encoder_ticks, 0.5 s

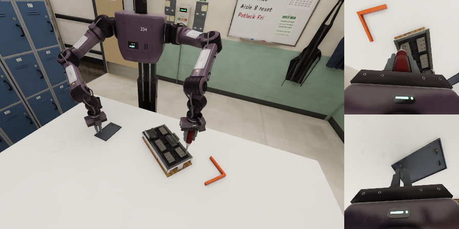R joints 48 36 -72 79 -73 -31 78, 463 -187 38, 0 -1 -100, -70 71 -1, 8. L joints 98 40 -125 64 -65 18 -49, 586 358 195, 1 0 -100, 24 -97 0, 33. Torso joints 819. Base. Camera 1137 272 753, -79 -2 -61, -9 99 9
2590,2461,1230,2950,1218,1699,2941,8,3166,2499,630,2779,1305,2251,1487,33,819,0,0,2048

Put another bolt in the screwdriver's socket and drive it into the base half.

2591,2450,1211,2922,1244,1706,2860,9,3161,2497,630,2775,1308,2251,1486,23,820,0,0,2048
